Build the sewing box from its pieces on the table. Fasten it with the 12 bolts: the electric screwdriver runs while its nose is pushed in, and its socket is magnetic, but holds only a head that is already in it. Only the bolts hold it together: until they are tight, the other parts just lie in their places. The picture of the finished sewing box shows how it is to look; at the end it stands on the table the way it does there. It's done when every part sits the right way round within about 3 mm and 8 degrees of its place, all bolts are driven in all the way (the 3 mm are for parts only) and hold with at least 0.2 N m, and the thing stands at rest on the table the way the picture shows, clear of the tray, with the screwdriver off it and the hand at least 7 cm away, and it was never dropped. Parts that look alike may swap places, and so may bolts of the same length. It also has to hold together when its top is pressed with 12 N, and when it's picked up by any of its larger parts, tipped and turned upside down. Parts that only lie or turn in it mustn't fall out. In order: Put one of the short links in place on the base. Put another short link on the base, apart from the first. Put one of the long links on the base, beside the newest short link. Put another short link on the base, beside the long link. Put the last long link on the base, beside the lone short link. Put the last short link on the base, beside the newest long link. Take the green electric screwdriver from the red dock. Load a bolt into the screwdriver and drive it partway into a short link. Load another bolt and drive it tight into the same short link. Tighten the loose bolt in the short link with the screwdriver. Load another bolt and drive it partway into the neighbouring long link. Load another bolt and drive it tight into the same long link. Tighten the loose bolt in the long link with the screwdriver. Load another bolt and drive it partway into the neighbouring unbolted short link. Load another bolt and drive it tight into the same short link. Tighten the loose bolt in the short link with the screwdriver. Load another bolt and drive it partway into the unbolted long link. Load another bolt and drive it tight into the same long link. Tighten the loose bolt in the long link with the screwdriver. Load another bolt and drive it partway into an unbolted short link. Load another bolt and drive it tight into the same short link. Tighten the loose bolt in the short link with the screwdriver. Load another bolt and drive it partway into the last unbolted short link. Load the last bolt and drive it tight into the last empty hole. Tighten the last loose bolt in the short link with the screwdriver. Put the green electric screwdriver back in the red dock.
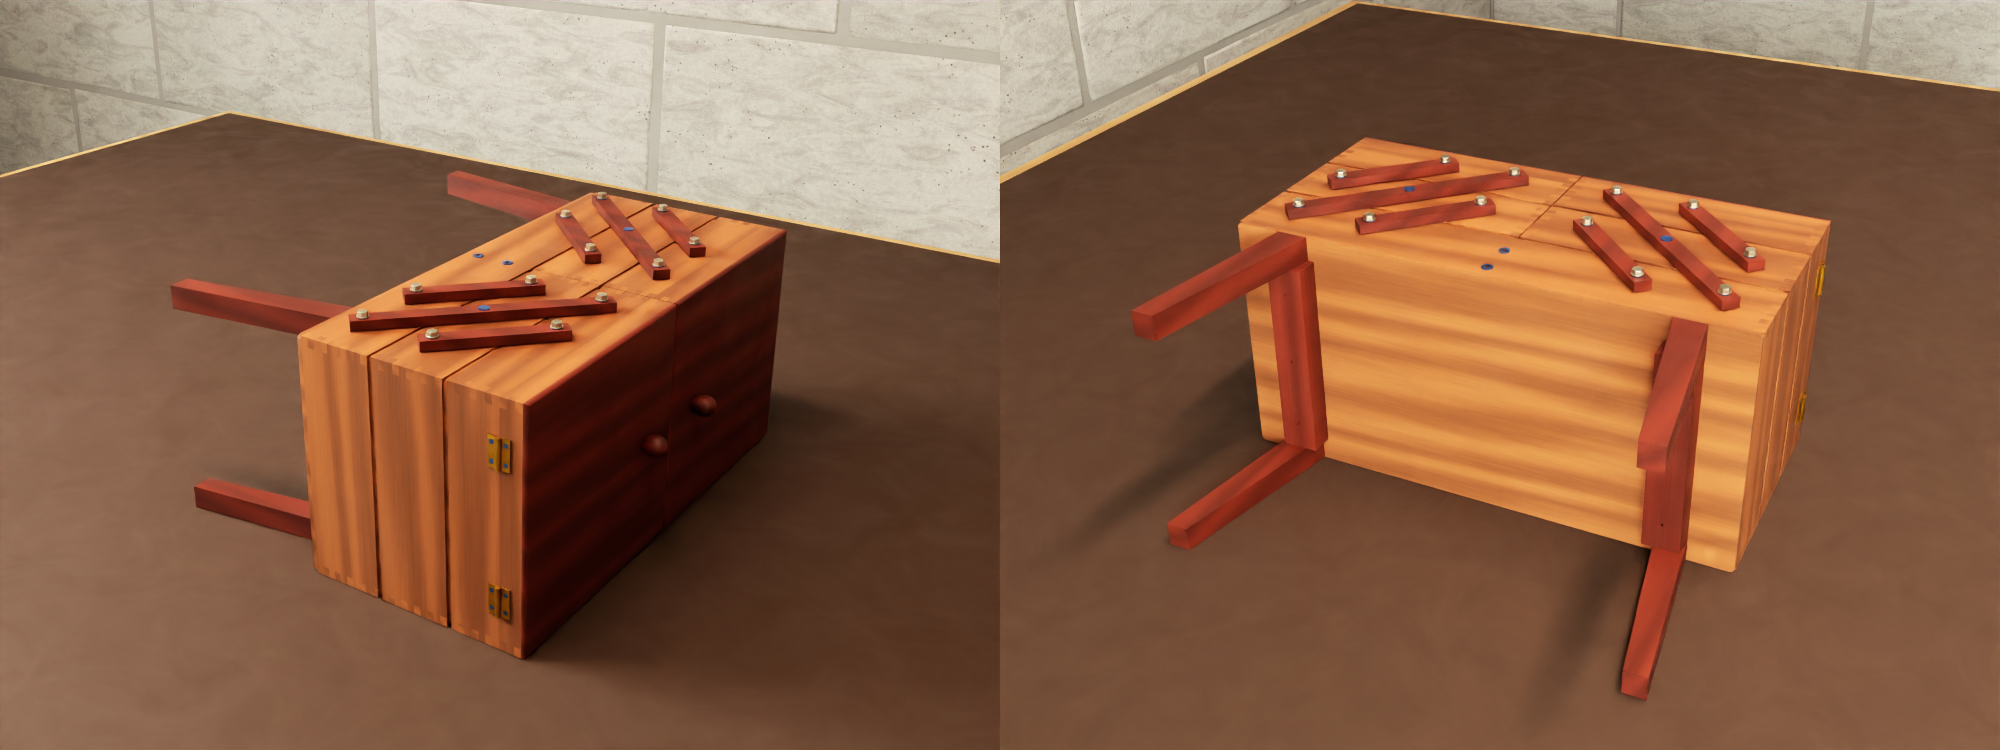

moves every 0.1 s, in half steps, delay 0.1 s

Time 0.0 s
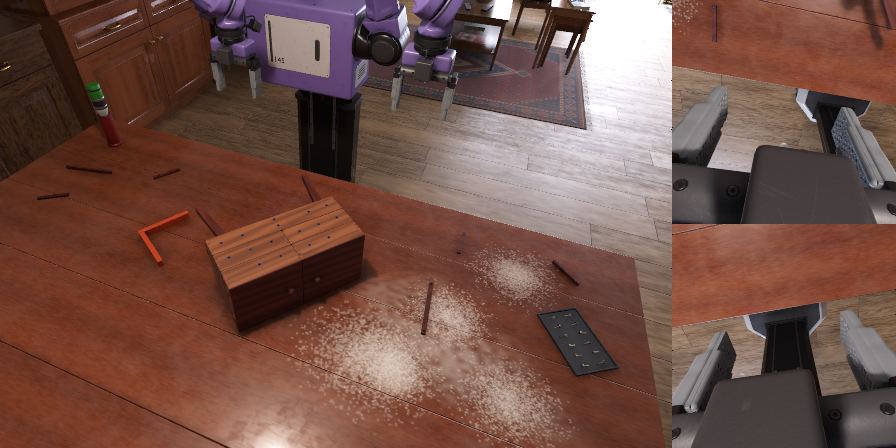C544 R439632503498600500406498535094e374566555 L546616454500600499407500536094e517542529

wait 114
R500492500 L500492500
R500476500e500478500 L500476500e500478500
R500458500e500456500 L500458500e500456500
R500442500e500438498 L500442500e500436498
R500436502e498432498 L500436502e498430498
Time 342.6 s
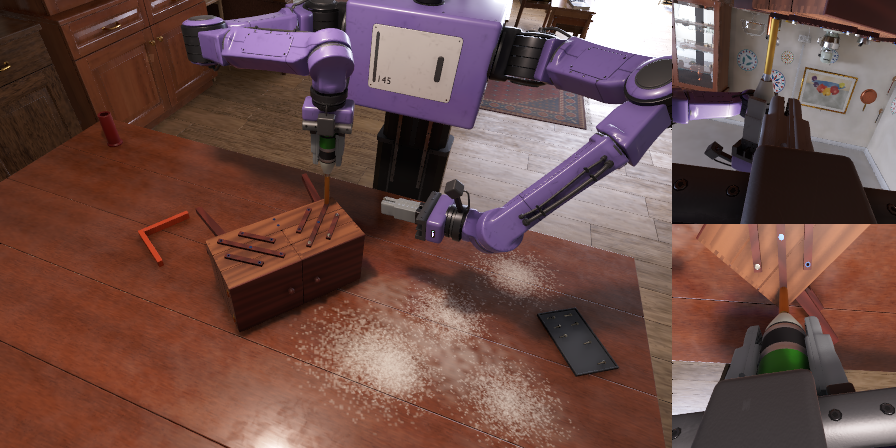C544 R498633430498600500400498509037e431591480 L526643409412515545454499411002e633579408

hold
hold
hold
hold
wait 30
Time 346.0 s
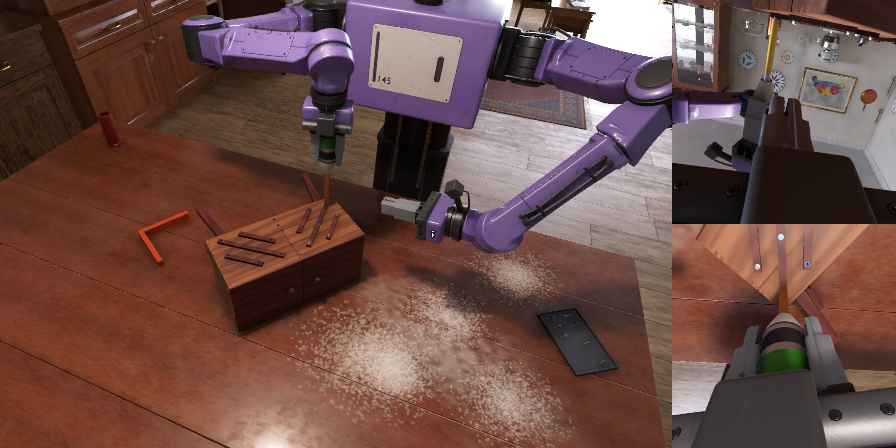C544 R498633430498600500400498510037e431591480 L526643409412515545454499411002e633579408

hold
hold
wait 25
L498500500
R500496500 L491500505
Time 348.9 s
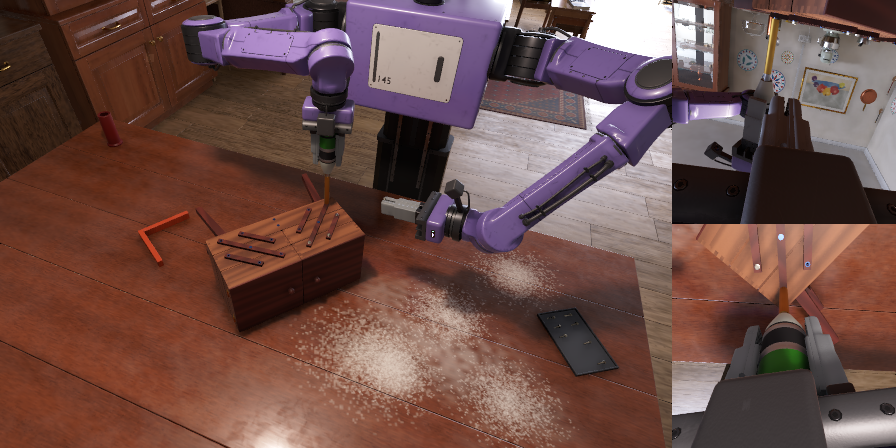C544 R498633430498600500400498510037e431591480 L526643409412515545454499411002e633579408

R500484500 L482498509
R500470500e502486498 L476498512
R502458498 L473498514
R517444487 L477498514
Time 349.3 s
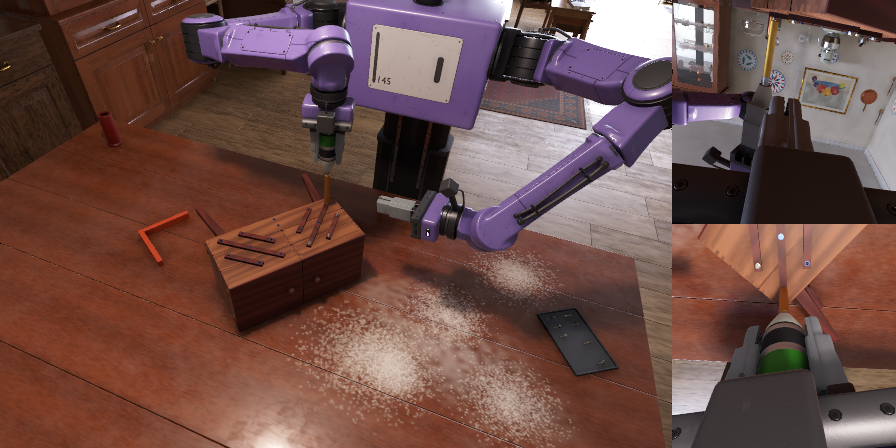C544 R498630430498600500400498510037e431590480 L523643411412515545454499411002e631580407

R533438471 L481498513
R551434454e548454444 L486500510
R563432442 L487502506
R567432441
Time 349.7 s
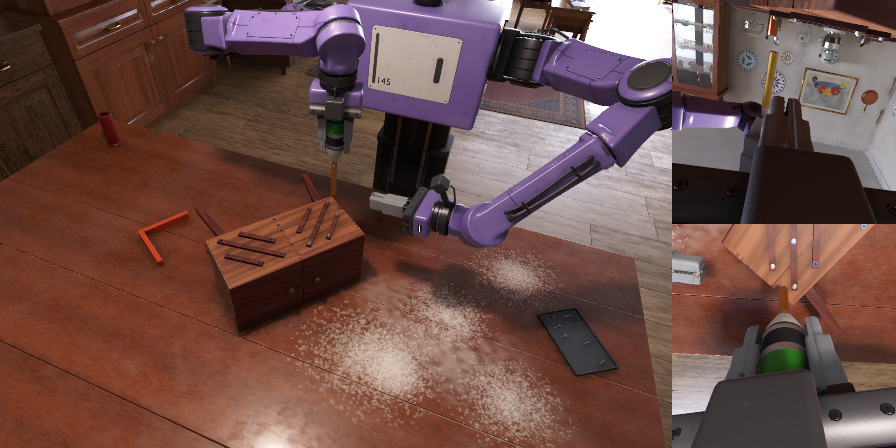C544 R504620424498600501400498510037e438582472 L520643413412515545454499411002e629580407

R565438444e567456445
R557446453
R547454462
R536466470 L500500502
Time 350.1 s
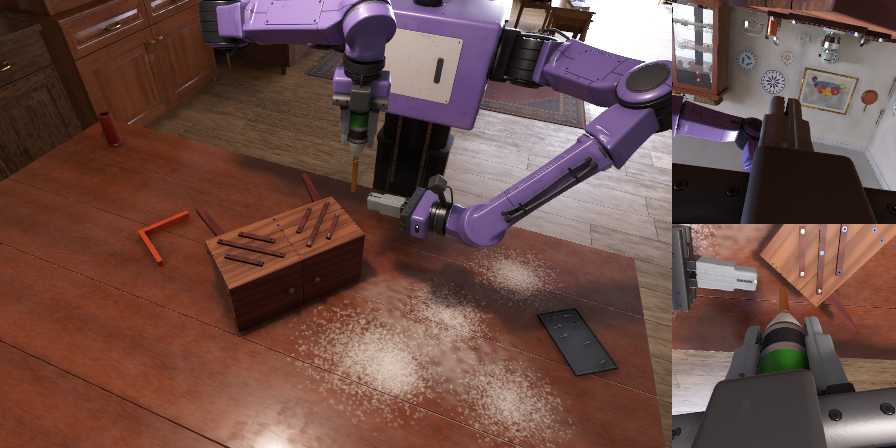C544 R514611416498600501400498510037e448576465 L519643413412515545454499411002e629580407

R526476478
R517488487
hold
hold
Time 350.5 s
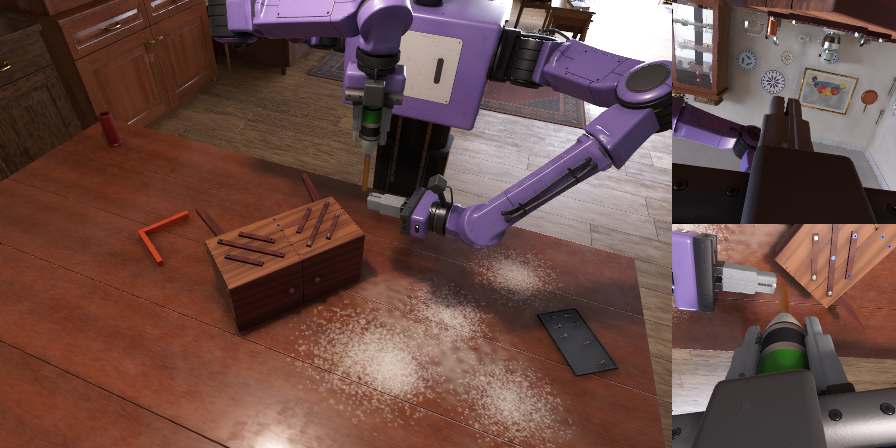C544 R518608413498600500400498510037e452573462 L519643413412515545454499411002e628580407

hold
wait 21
L495500503
L491500505
L489500506
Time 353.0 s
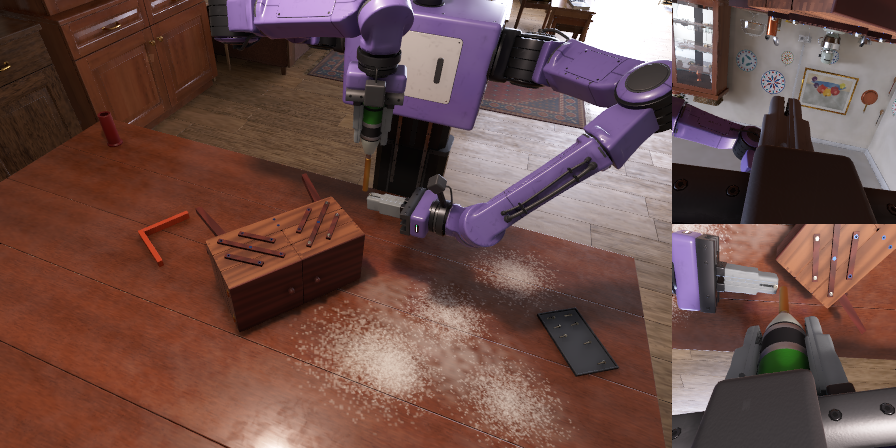C544 R518608413498600500400498510037e452573462 L519643413412515545454499411002e628580406

L487500506
L489498506
hold
hold
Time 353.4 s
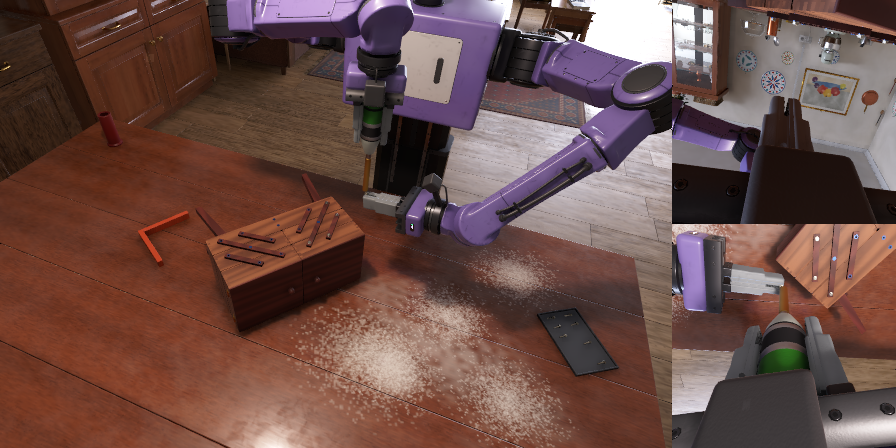C544 R518608413498600500400498510037e452573462 L517643414412515545454499411002e627581406

L500498502
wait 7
R502500500
R502504500
R502508500e499512496
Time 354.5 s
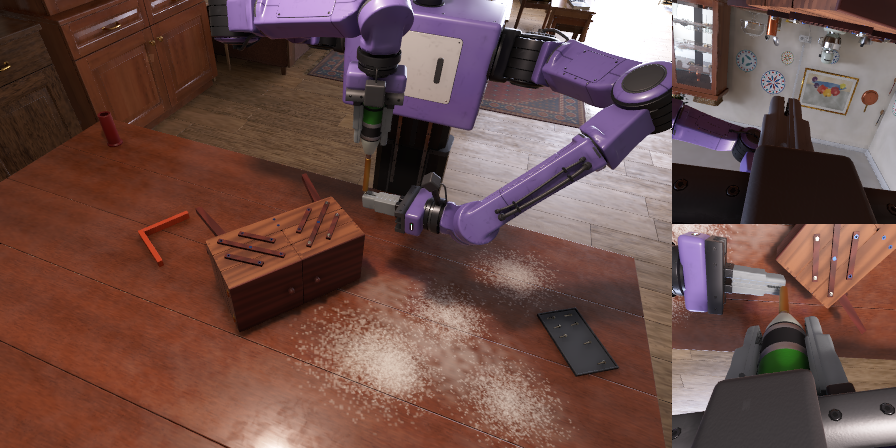C544 R518609413498600500400498510037e452573462 L517643414412515545454499411002e627580406

R502510502
R500510502
R500510502
R500512502
